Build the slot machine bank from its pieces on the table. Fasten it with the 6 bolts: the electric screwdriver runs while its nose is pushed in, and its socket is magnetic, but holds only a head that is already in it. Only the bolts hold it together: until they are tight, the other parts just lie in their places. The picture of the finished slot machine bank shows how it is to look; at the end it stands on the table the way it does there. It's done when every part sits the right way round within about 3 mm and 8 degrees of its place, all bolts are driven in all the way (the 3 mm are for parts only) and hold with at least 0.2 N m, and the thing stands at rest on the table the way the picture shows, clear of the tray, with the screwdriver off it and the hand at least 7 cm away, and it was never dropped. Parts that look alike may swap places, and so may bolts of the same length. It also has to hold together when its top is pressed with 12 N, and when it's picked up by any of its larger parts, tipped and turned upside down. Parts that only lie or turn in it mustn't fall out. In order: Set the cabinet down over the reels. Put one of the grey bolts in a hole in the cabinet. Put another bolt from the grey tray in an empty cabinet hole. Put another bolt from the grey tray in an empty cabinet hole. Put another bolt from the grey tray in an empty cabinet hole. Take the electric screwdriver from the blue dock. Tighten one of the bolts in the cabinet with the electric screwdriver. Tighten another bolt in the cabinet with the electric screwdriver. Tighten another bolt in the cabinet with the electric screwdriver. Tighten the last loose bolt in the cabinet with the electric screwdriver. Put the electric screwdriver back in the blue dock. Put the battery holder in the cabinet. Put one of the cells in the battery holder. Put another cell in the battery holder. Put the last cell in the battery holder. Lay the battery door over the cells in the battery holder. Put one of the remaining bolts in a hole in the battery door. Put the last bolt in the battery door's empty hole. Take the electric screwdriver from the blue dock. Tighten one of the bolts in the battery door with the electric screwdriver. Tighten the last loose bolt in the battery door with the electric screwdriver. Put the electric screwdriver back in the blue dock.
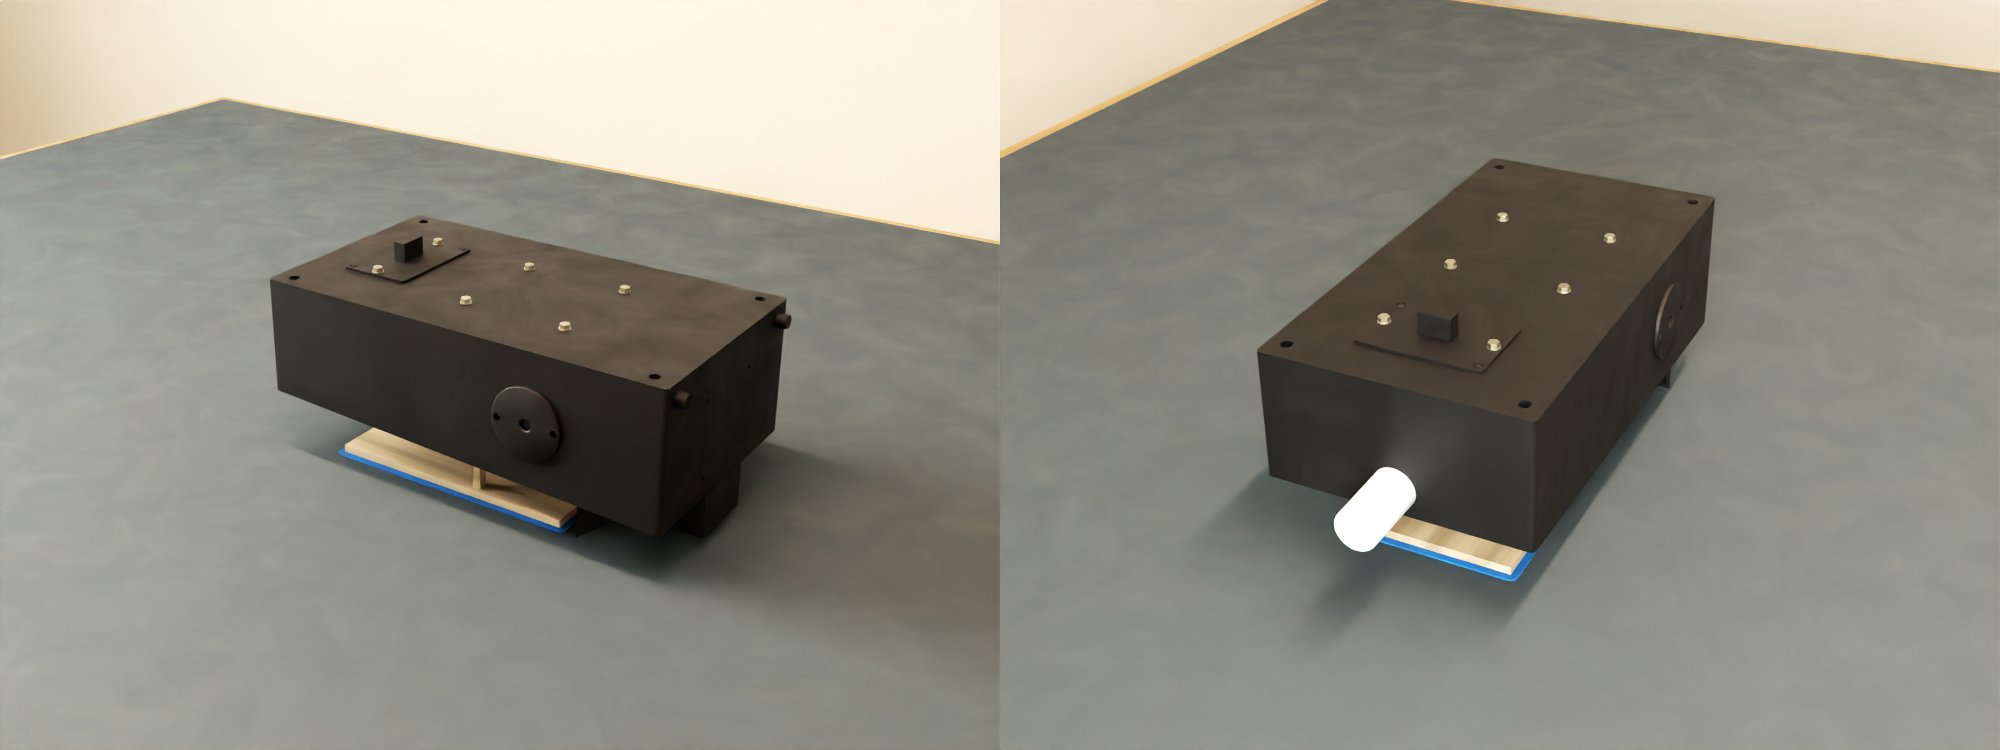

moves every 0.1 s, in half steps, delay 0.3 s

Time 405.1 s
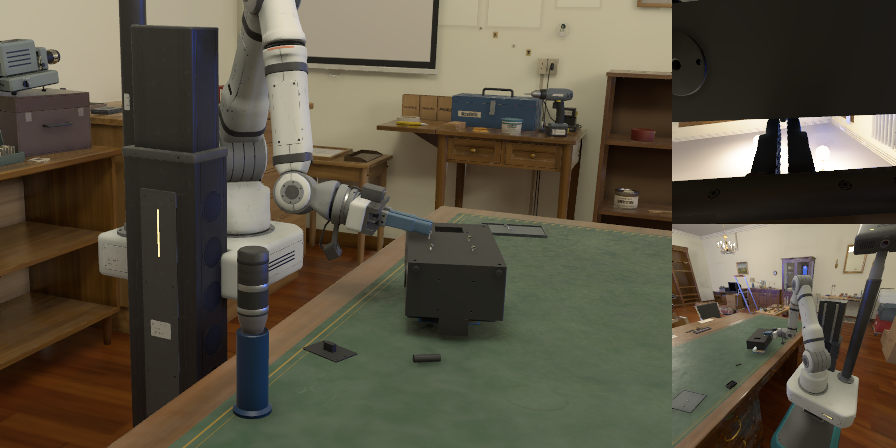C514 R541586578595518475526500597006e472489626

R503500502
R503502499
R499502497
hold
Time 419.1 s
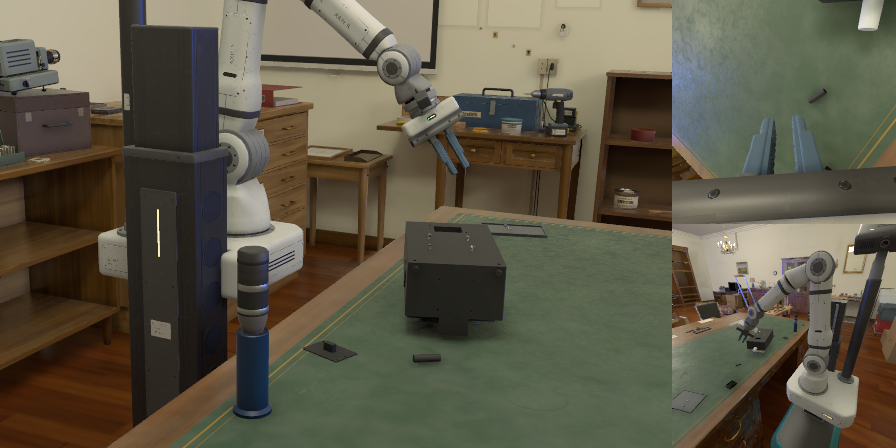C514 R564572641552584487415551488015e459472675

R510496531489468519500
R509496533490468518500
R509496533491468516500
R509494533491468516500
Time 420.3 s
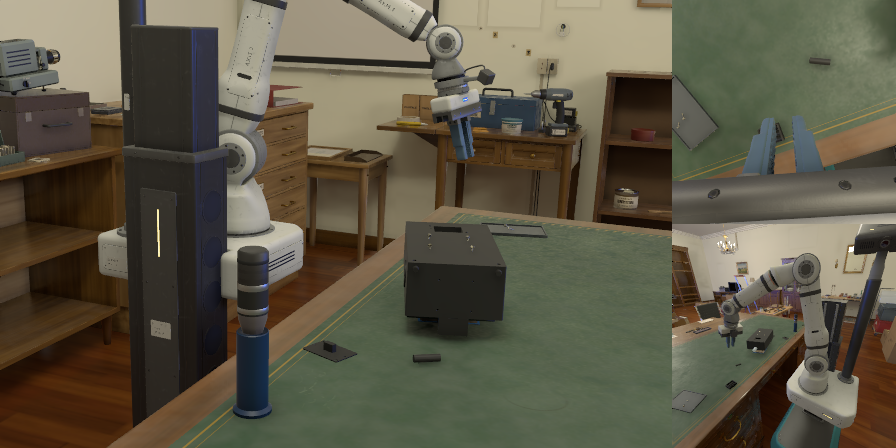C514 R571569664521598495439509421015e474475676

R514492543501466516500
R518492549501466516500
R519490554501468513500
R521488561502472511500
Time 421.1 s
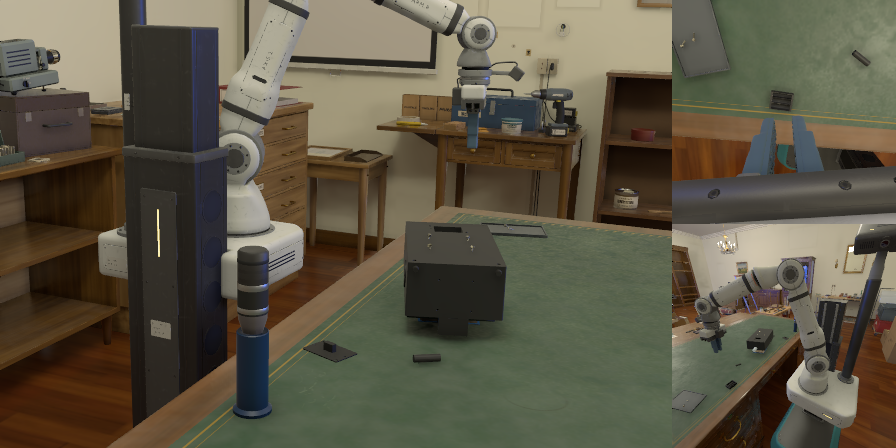C514 R577566682502600500479500402015e487479679

hold
R500500500
hold
hold
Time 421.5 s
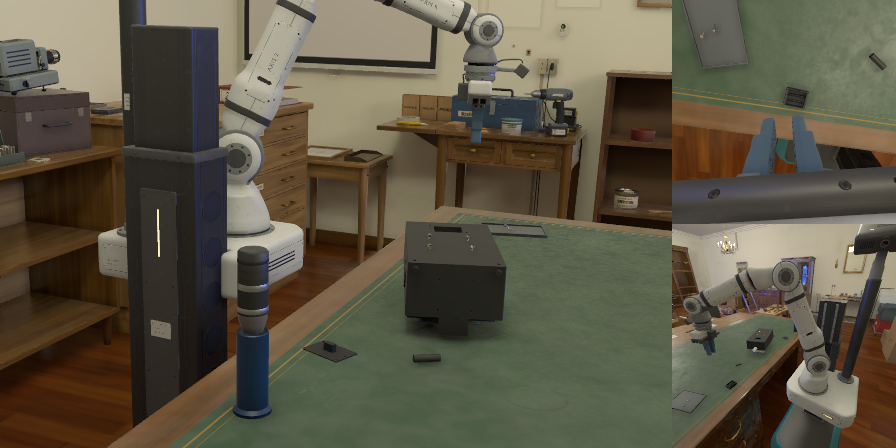C514 R580565689500600500484500401015e491480681

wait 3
B499500499
R501500496 B496500494
R502500487500502500500 B491500485
R506500470500506500500 B485500471
R507498454500510500500 B479500458
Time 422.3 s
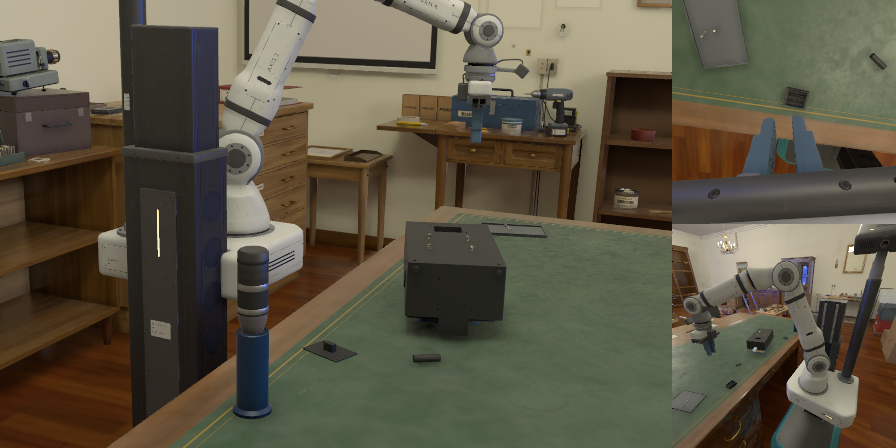C514 R580565688500600500484500401015e491480681

R509500445500510500500 B473501445
R508500440500512500500 B468501431
R506500439500512500500 B462502419
R502500441500512500500 B458502407
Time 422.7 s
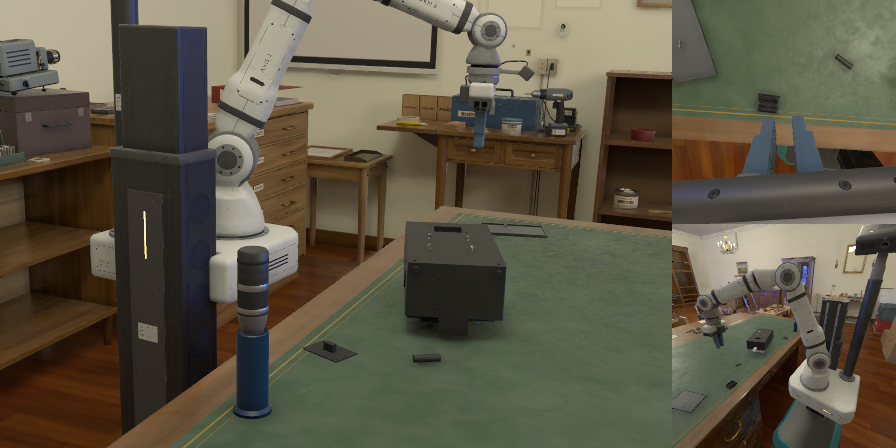C514 R578565668500600500473500404015e489480672

R497498444501512498500 B455503397
R496500449500510500500 B454503388
R493502454500510500500 B451506380
R487498462498508499500 B450506377
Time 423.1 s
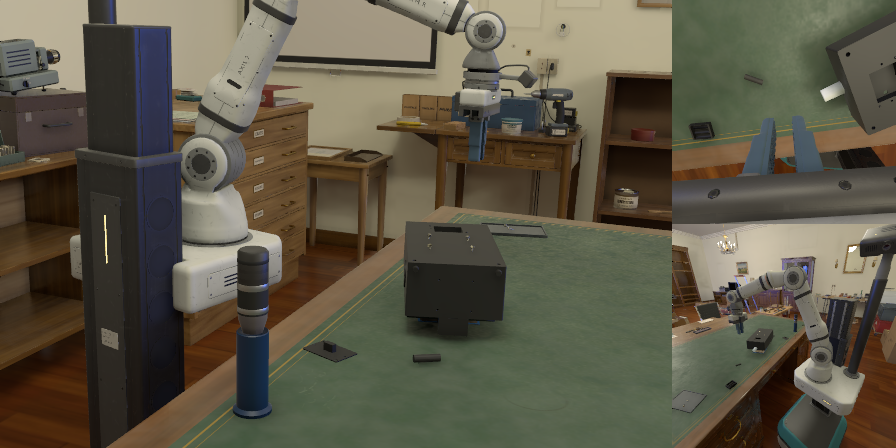C514 R564564614500600501448501414015e479481642

R489498473498506499500 B450507374
R492500487 B452509374
R493500500 B454511377
R501500516 B455513387
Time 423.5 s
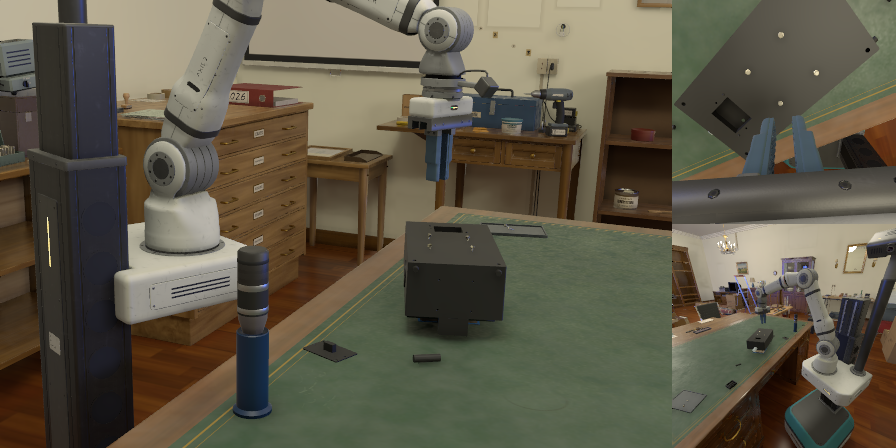C514 R534565562500600501426501433015e460482613

R511500534500496500500 B455515401
R518496549500490500500 B459515416
R537500552500488500500 B465513431
R547504554500486500500 B469517449
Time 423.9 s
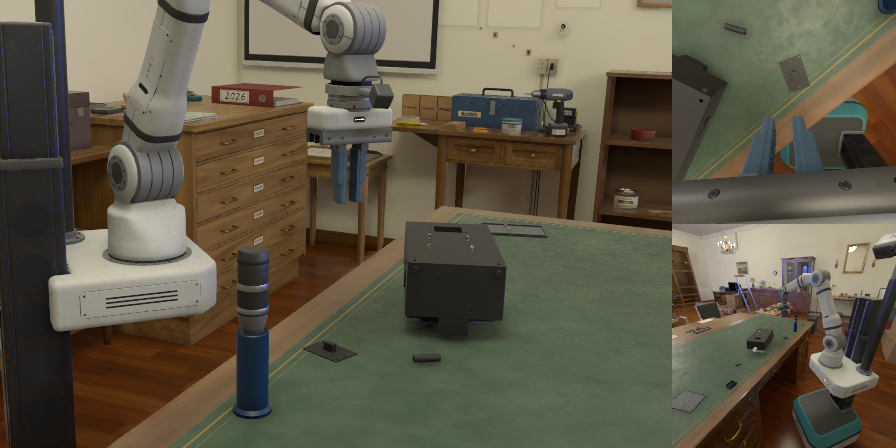C514 R499565526500600501411500454015e443481596

R540494566500486500500 B476517461
R543500554500486500500 B484517471
R548508547502488501500 B488519489
R539496556500488500500 B495520501
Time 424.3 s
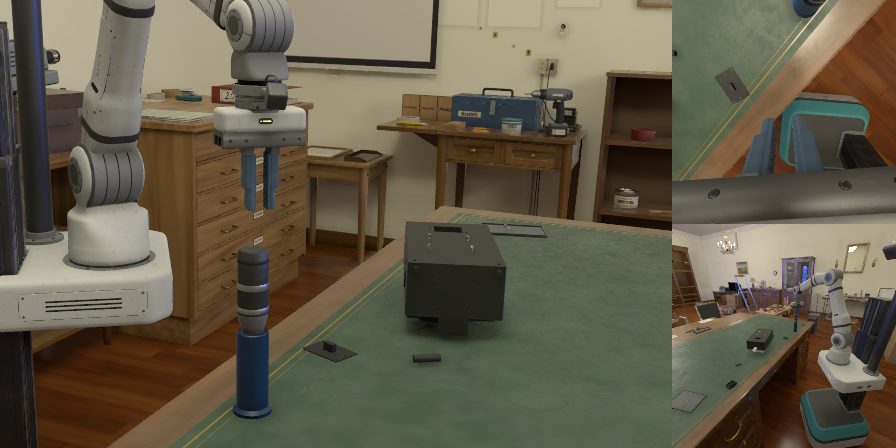C514 R471564512501600500407501464015e419479584

R538498543500488500500 B503519500
R522502520 B511519489
R488500489500504500500 B519518467
R460502460500512500500 B528517441
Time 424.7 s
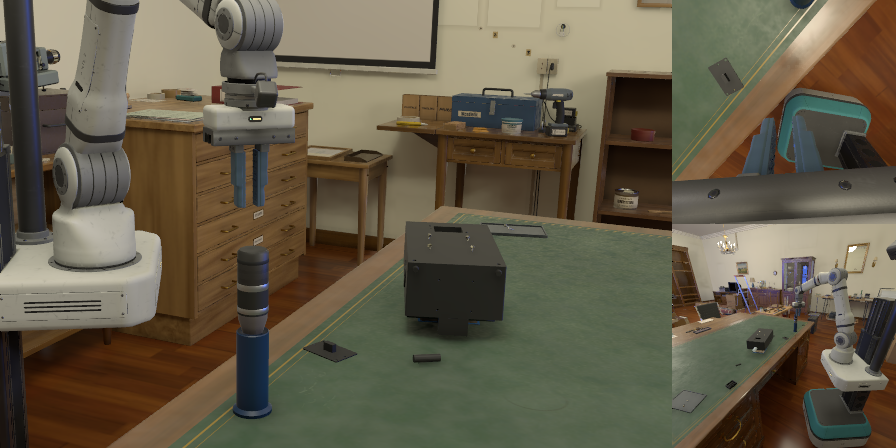C514 R475564519500600500410500457015e417479587

R440502439500518500500 B535515416
R429502437500520500500 B540514398
R428500446500520500500 B544511383
R436498456500518500500 B548508372
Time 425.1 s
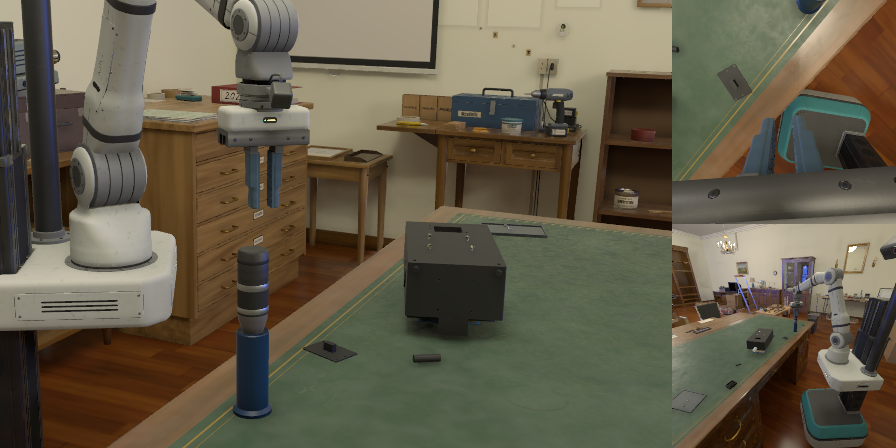C514 R473565510500600500405500468015e424479584

R452500464500514500500 B548507366
R462498481499508502500 B546506366
R479500488 B544503372
R506504487500498500500 B538503384
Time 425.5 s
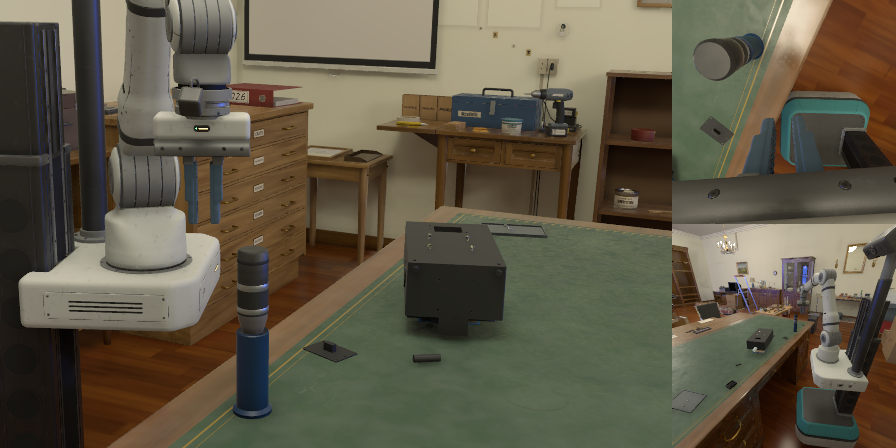C514 R457565491501600501400501495015e429479578

R524500500500494500500 B529504396
R537496506500490500500 B521502418
R568502500500484500500 B512500444
R580500507500482500500
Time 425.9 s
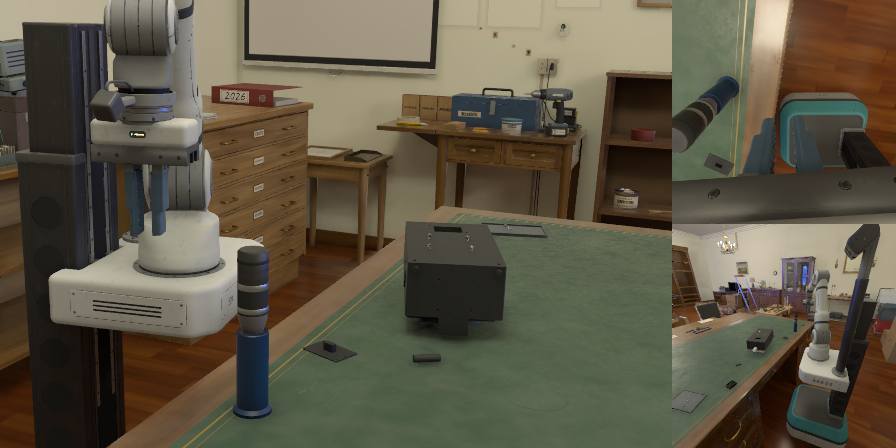C514 R443565480501600500401501517015e436480570

R580496514498482499500
R576502509500484500500
R556500510500488500500
R533498508500492500500
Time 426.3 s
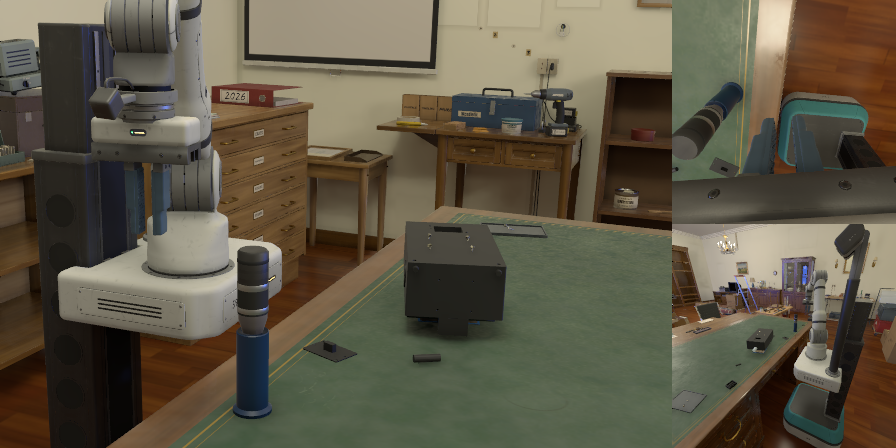C514 R447564478500600500401500516015e440480567

R518500505501494498500
R512500504
R508500503
hold
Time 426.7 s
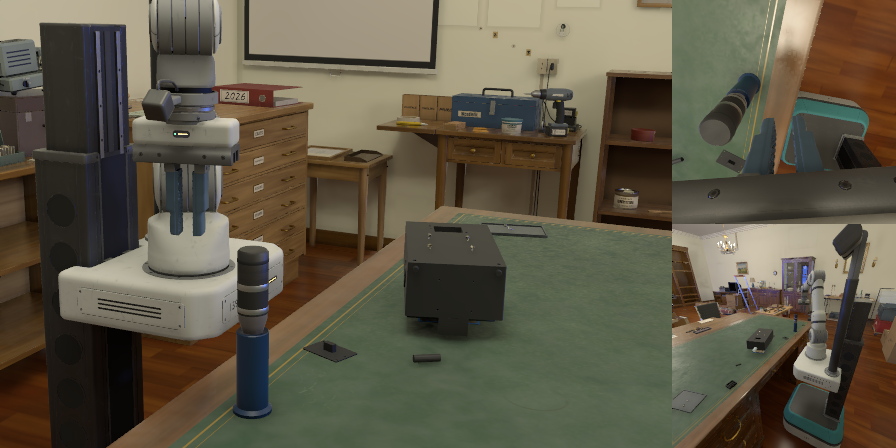C514 R457565479500600500400500509015e443480567

hold
B500500500
hold
hold
hold
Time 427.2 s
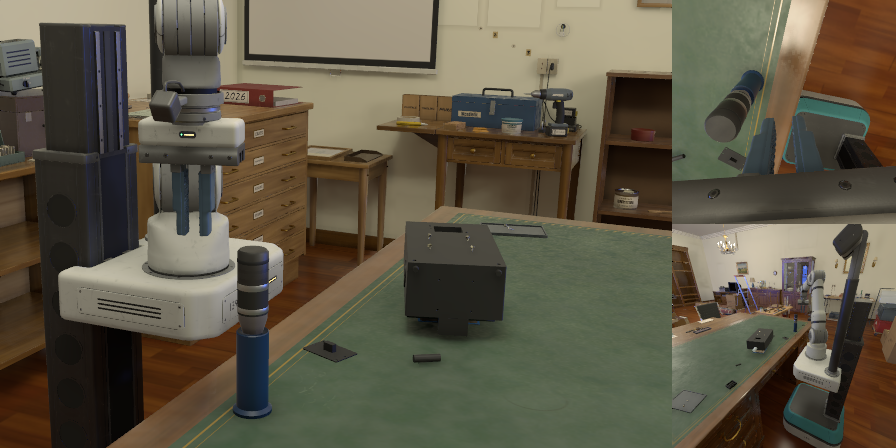C514 R458565479501600501400501508015e444480567

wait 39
R503498499500500500504
R513496502
R527492504500496500514
R531490504500488500500
R530490502500480500518
R529492500500474500500
R530492502500470500522
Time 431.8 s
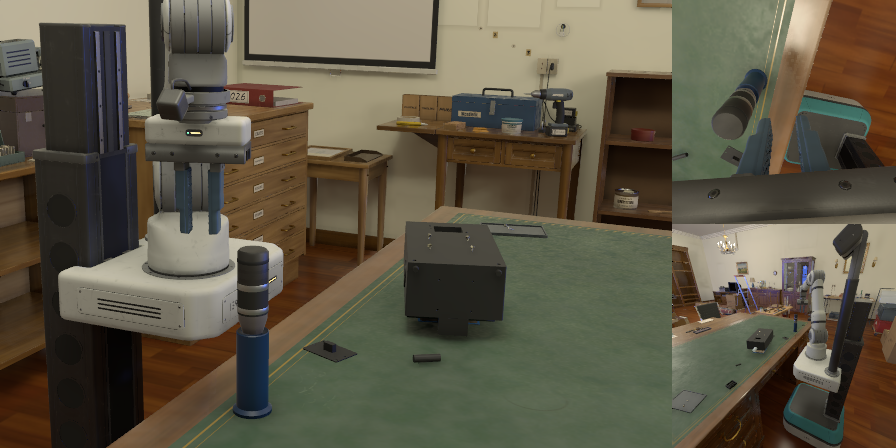C514 R461564479501600501400501507026e445480567

R529492503500468500500
R528492502498470499513
R532498500498478499500
R533506501500484500500
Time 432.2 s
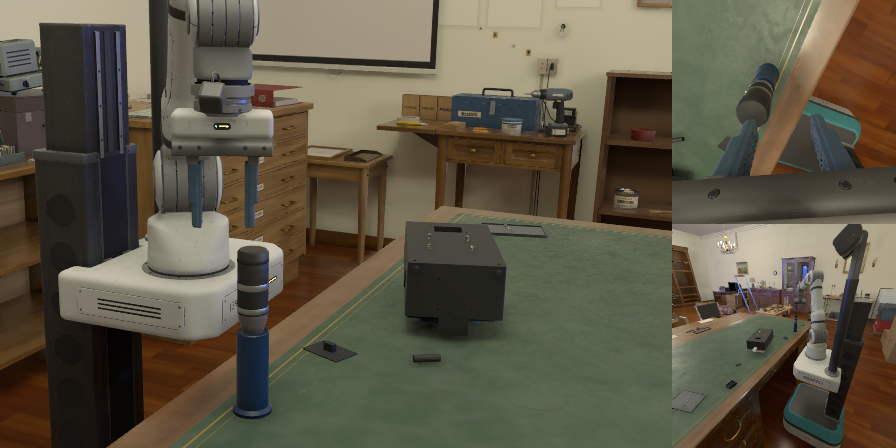C514 R468562479500600501401500489053e447481567

R523514501
R512518501
hold
hold
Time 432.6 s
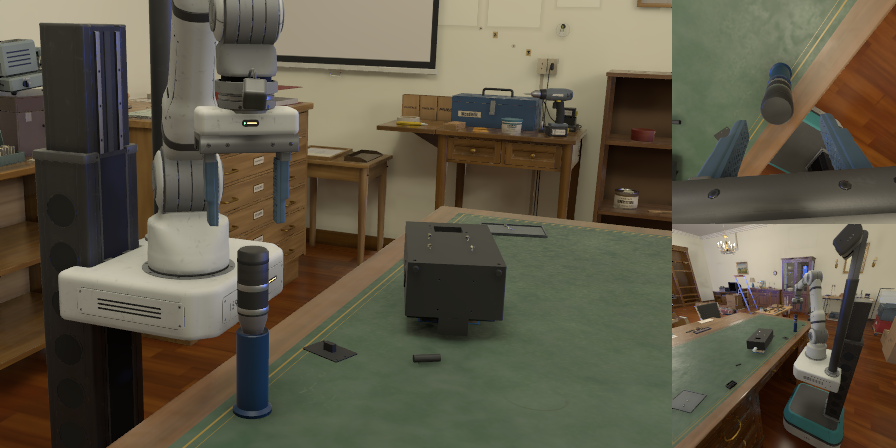C514 R474562480500600500404500472066e449481567

R500500500
hold
hold
hold
hold
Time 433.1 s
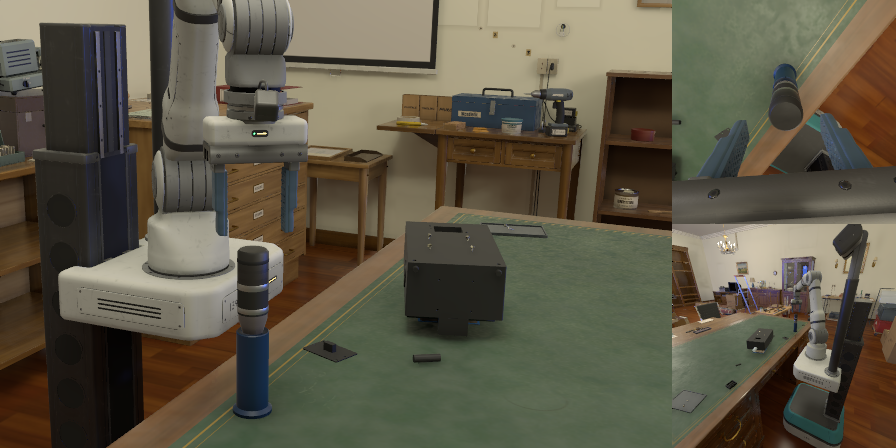C514 R476564480500600500404500471066e450481566

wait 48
R500502500500500500503
R498516499
R496534499500500500493
R497558501
R501574503500500500486
R502576504
R501564503
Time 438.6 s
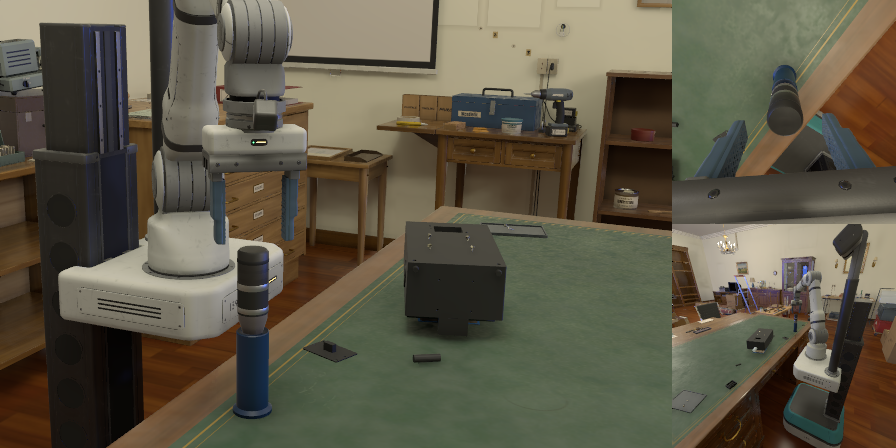C514 R475569479500600500404500471064e450482564

R499544502
R498528499
R498512499
R500506500
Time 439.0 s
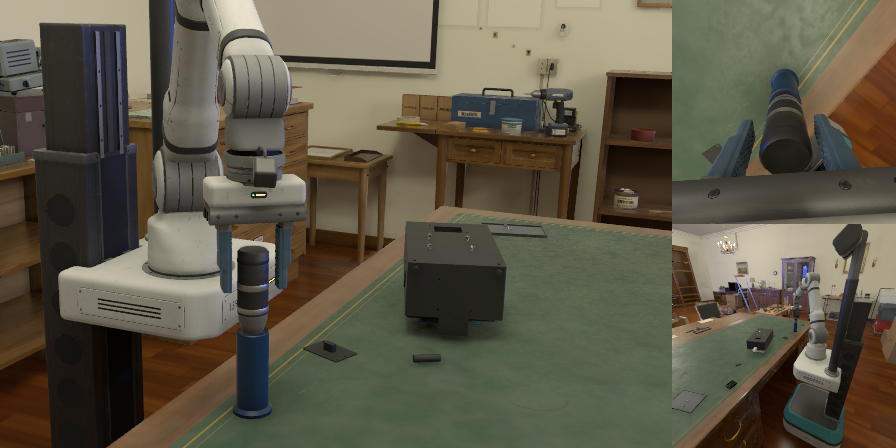C514 R475584480500600501404500471055e451485560

R500502500
hold
R500500500500500500460
R500500500500500500460
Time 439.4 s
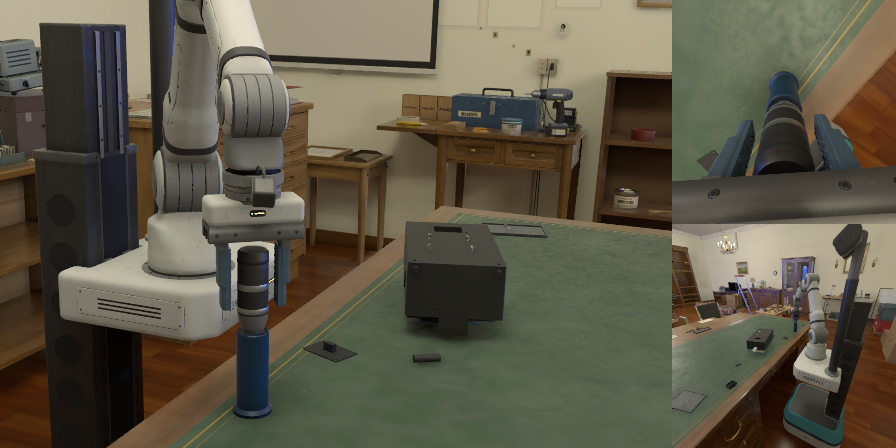C514 R475587480500600500404500471055e452485559

R500500500500500500460
R500500500500500500460
R500500500500500500463
hold
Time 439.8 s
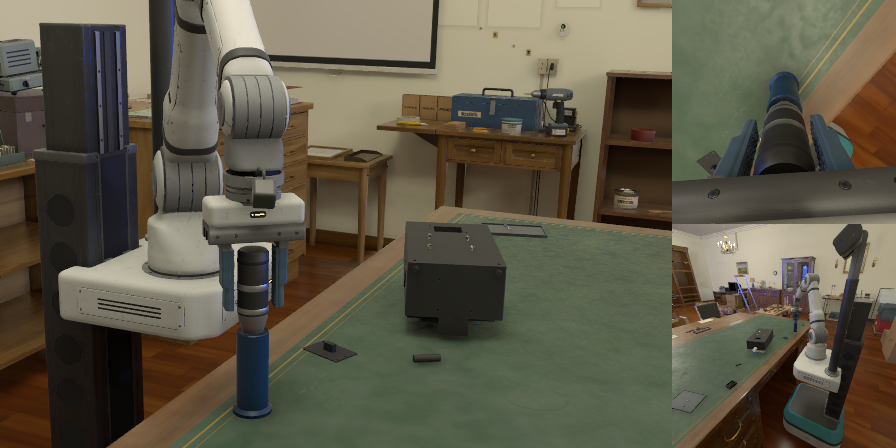C514 R475587480500600500404500471043e452485559

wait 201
R500494500
R500478500
R500456500
R498428499
R498408499
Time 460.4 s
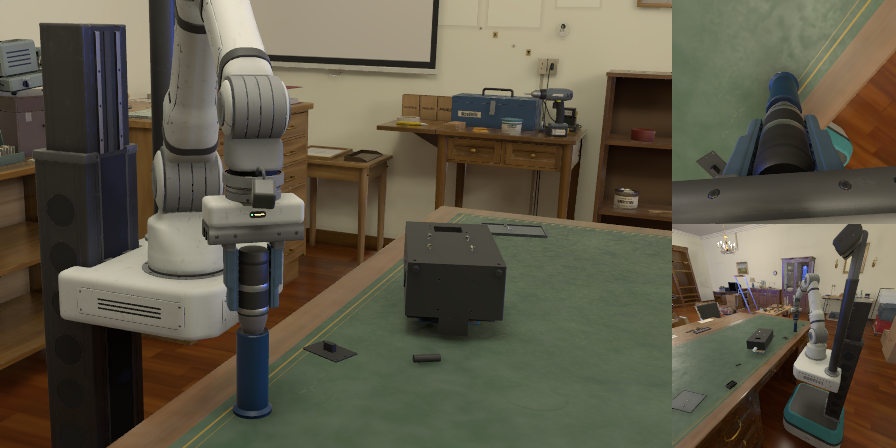C514 R475586480500600500404500471037e451485559

R502398501
R512402508
R528418526500498500500
R542438548500496500500
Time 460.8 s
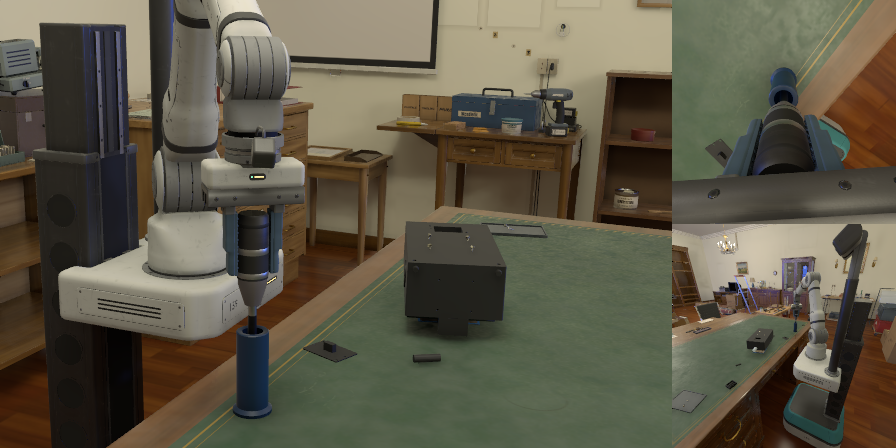C514 R475573480500600500404500471037e450483563

R553460571500490500500
R560476582500484500500
R564482583501478498500
R565484579501474498500
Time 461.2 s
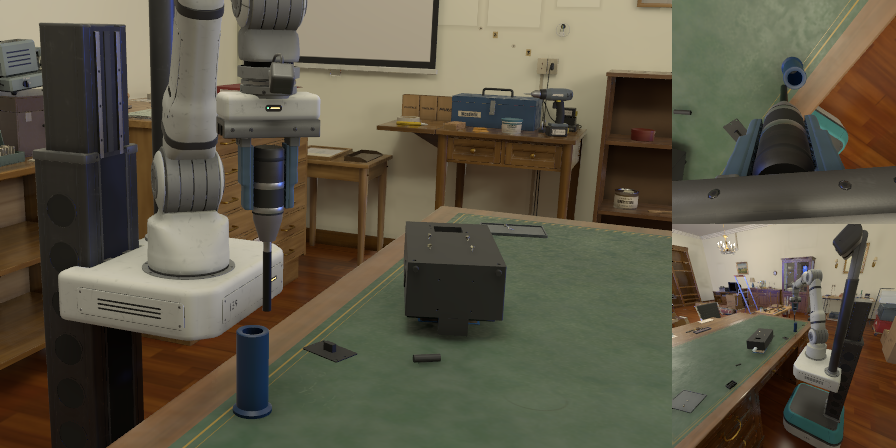C514 R481556485500600500405500470037e450479571

R566488577500470500500
R567490580500470500500
R564490583501470498500
R560492582501468498500
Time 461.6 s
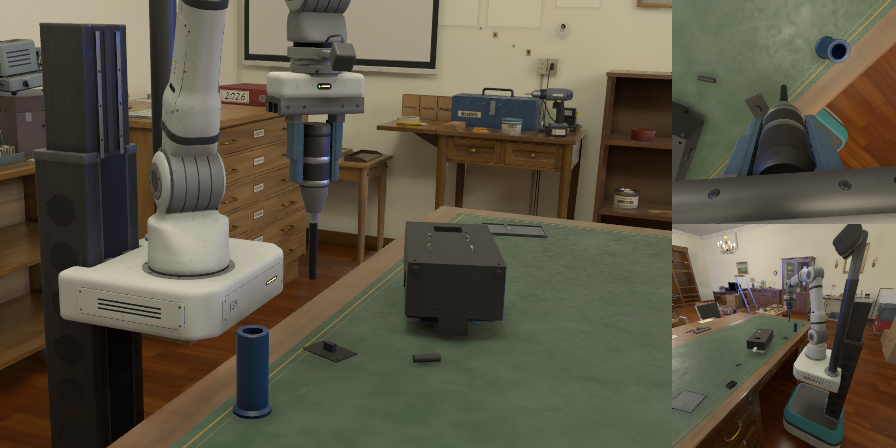C514 R496552503500600500412500453037e451475584

R561494581501468498500
R563496577502470501500
R566496577502470501500
R568496581501468498500
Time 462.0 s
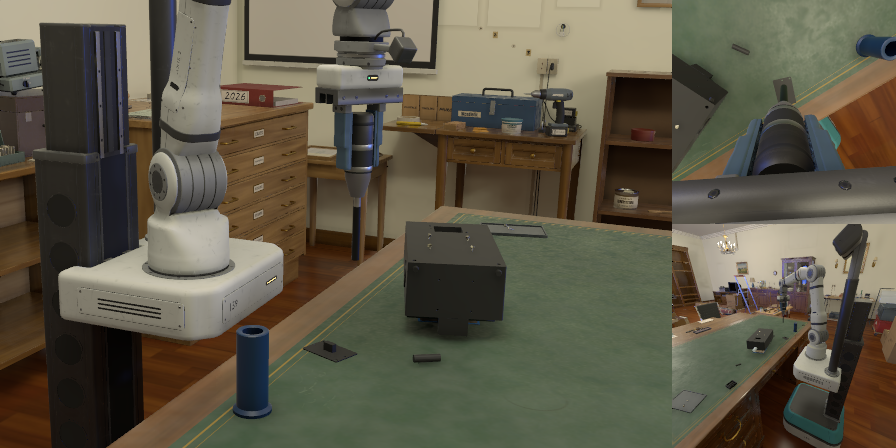C514 R509550518500600500423500436037e451474590

R565492581501468498500
R562492579500468500500
R563494577500470500500
R565496579501470498500
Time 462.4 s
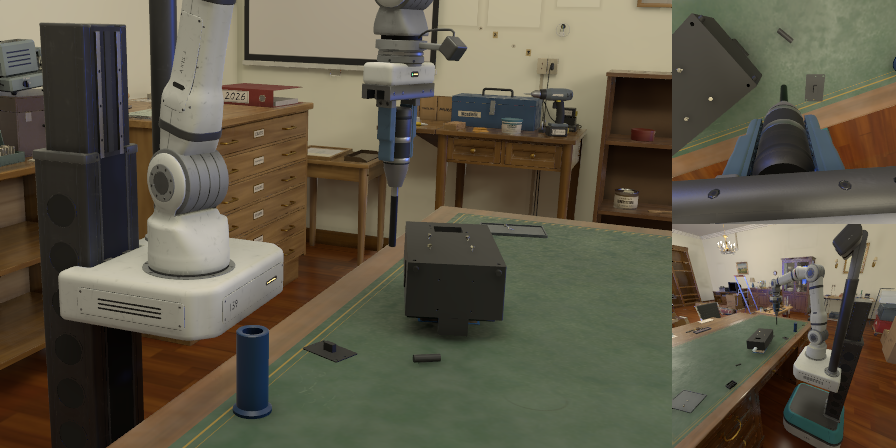C514 R523550535500600500439500421037e453474594

R565500579501470498500
R566502577501472498500
R569504576501478498500
R568506574500484500500
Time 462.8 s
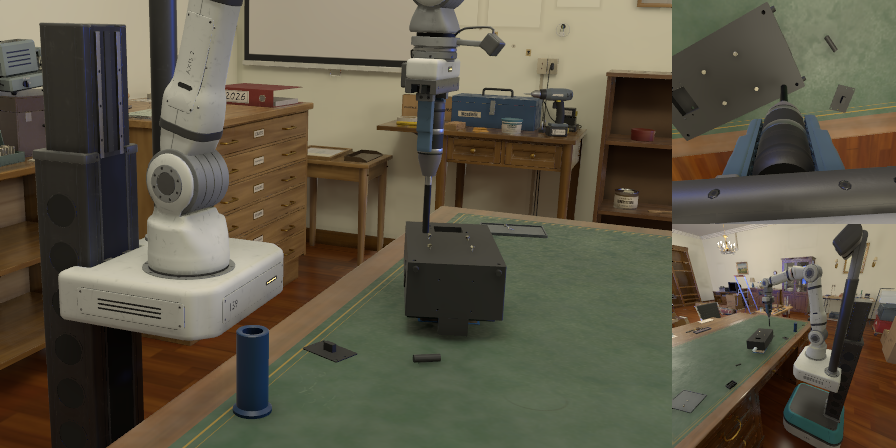C514 R537549552500600500459500409037e457475596

R558508567
R546512553501496498500
R529514535
R515514517
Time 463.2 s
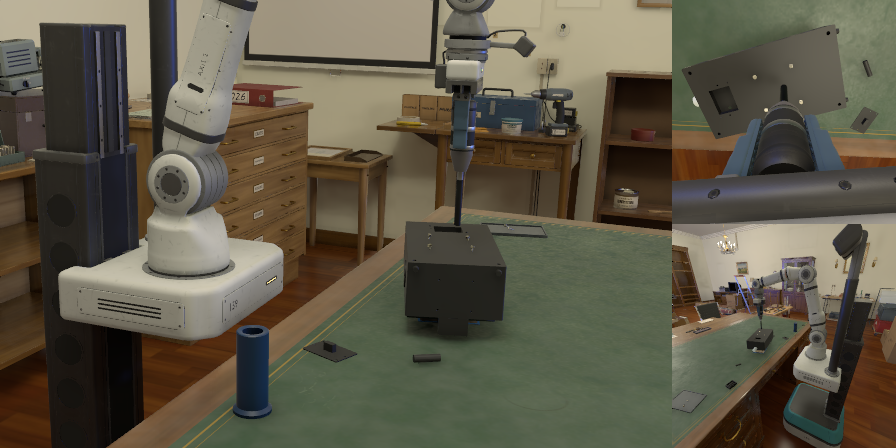C514 R552550567500600500475500403037e465476597

R505506506
hold
hold
R500498500
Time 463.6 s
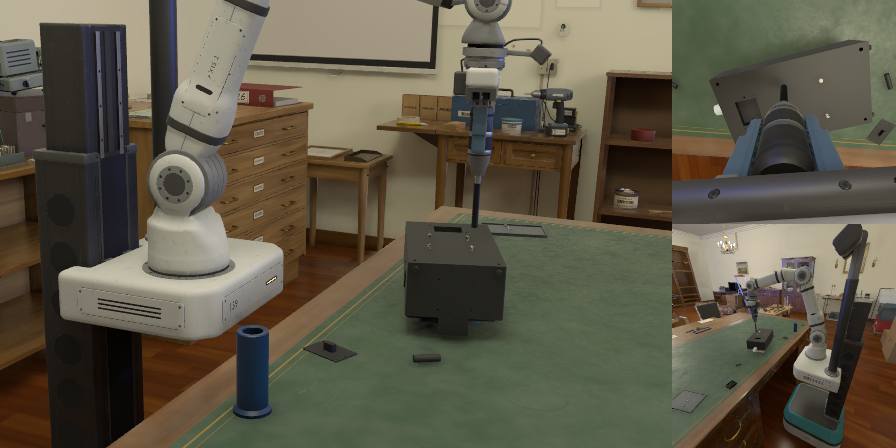C514 R559553576500600500476500403037e470478598

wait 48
R497498501
R493502500
R486506500
R484508501
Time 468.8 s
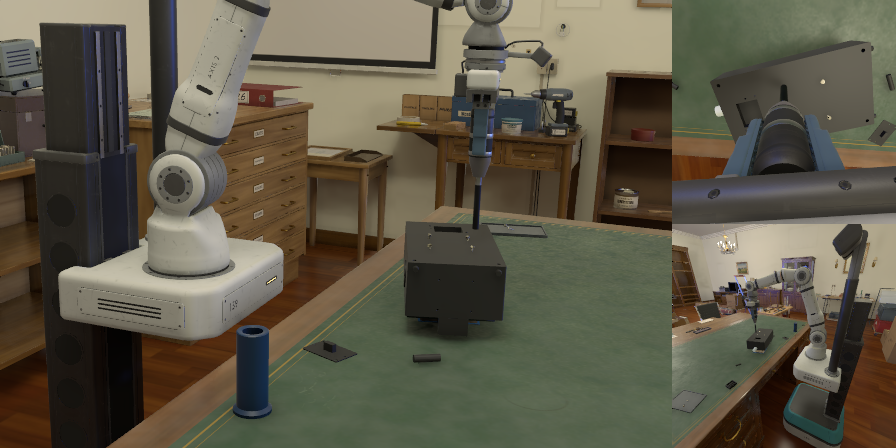C514 R559553576501600500476501403037e470478598

R487508501
R494506501
R499502502
R499502502
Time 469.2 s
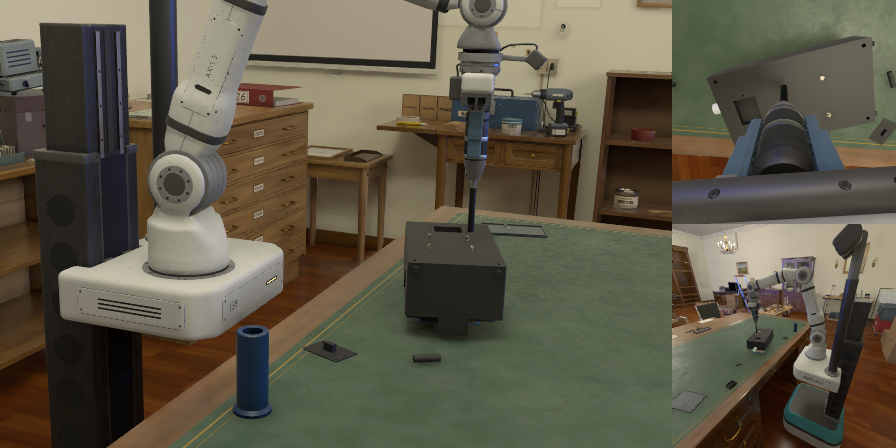C514 R557555576501600500476501403037e468477598

hold
R500500500
hold
R500500500
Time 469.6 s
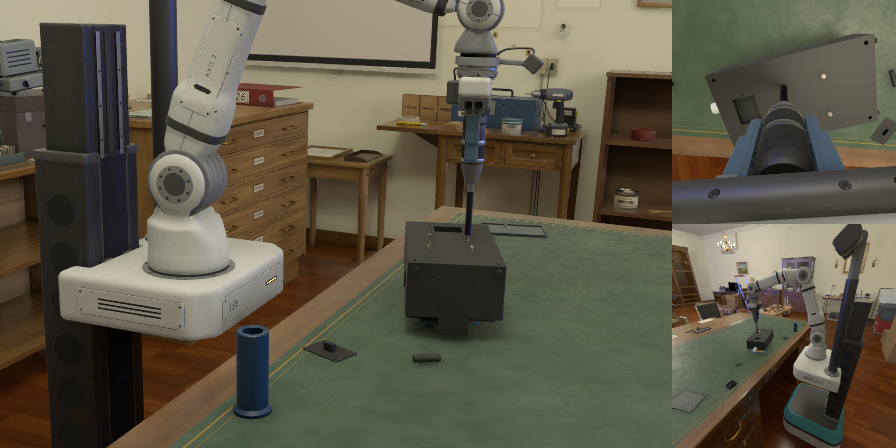C514 R556556576501600500476500403037e468477599

hold
hold
R502498501
R502496501
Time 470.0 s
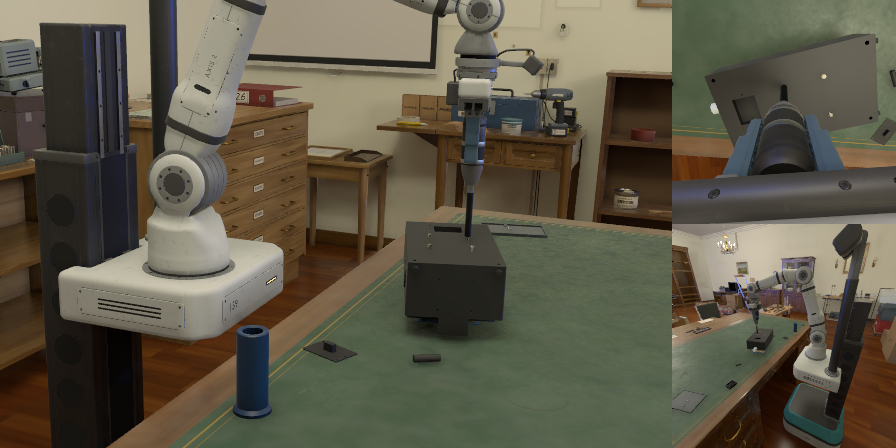C514 R557557576501600500476501403037e468477598

R502496501
hold
hold
hold
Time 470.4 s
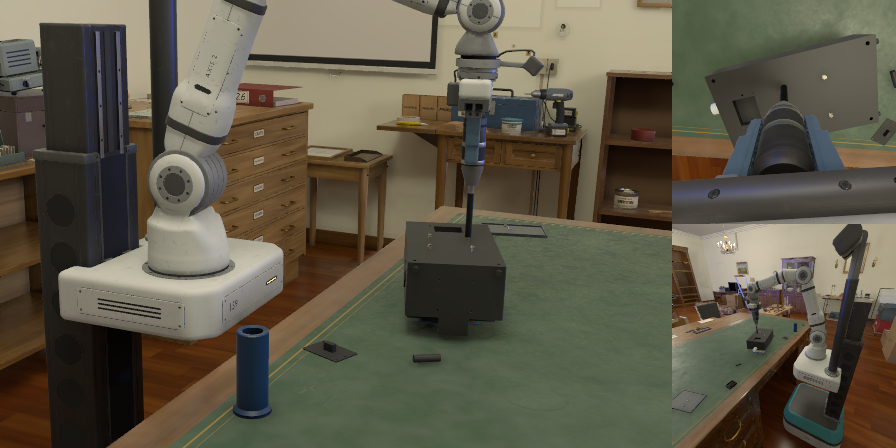C514 R557557576501600501476501403037e468477598

hold
hold
hold
hold
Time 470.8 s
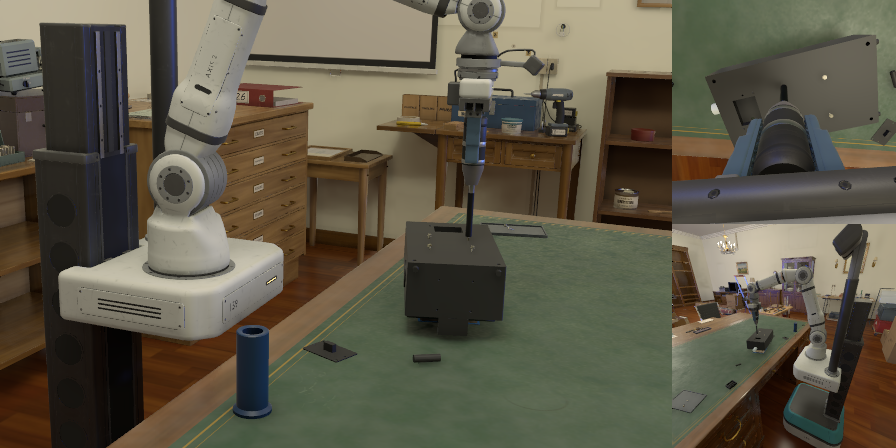C514 R557557576500600500476501403037e468477599

hold
hold
R502500501
R502506501
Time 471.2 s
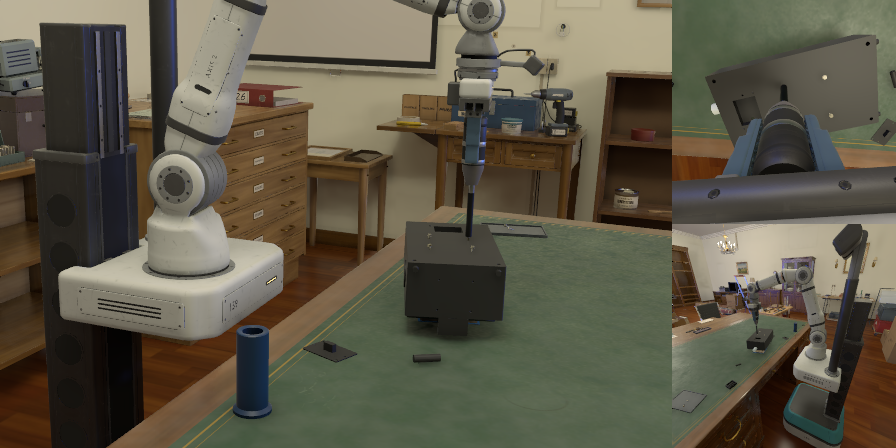C514 R557557576501600500476501403037e468477599

R502508501
R500510500
R500510500
hold
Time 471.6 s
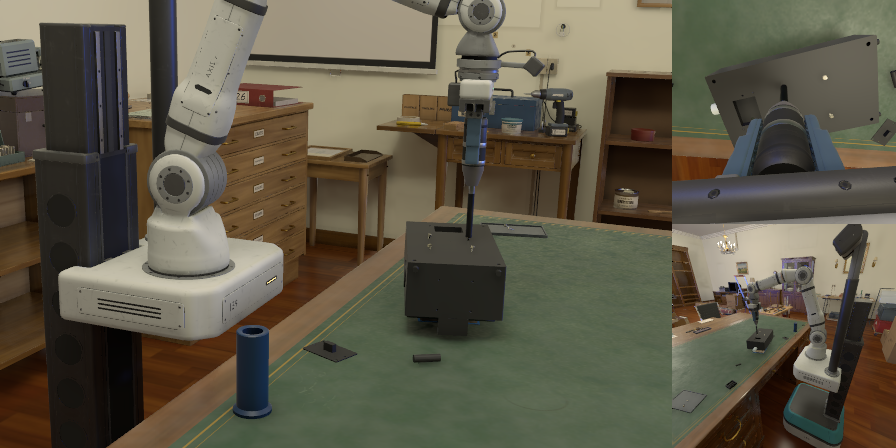C514 R557557576500600500476500403037e469478598

R498506499
R498508499
hold
hold
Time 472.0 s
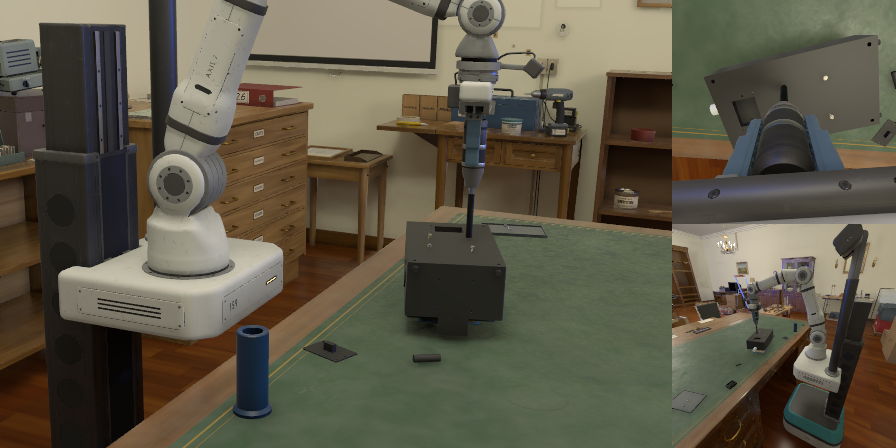C514 R557558576500600500476500403037e469478598

R501508498
hold
hold
hold
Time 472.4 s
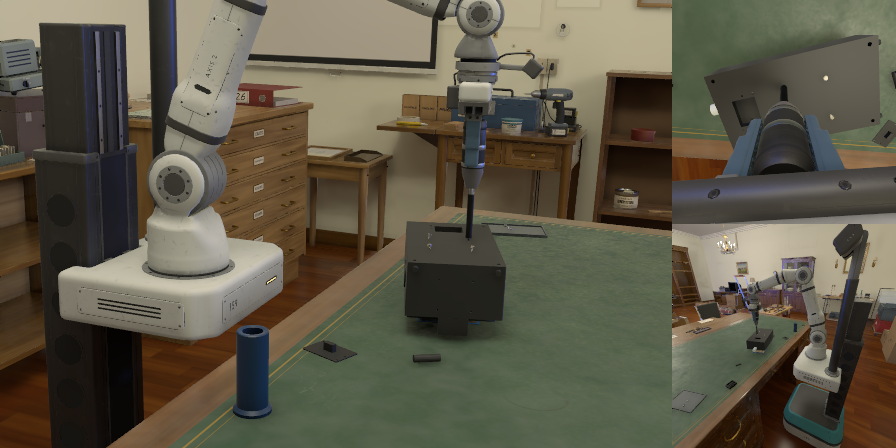C514 R557558576501600501476501403037e469477598

R500508500
hold
hold
R500508500
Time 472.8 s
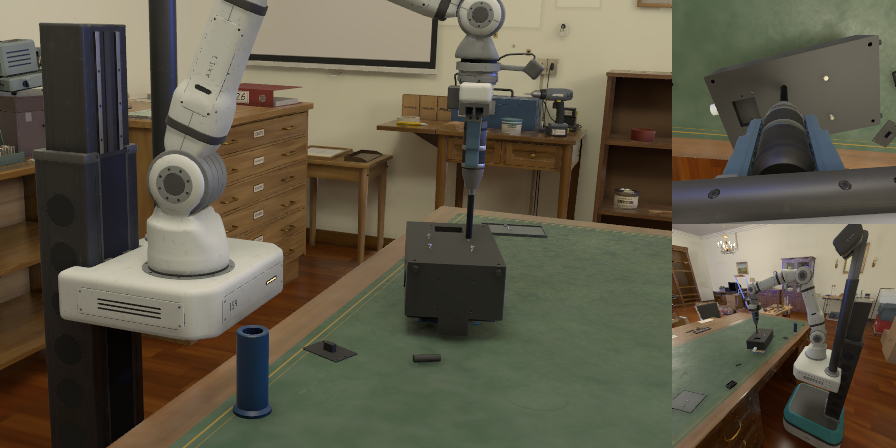C514 R557558576501600501476501403037e469478598

hold
hold
hold
R500508500
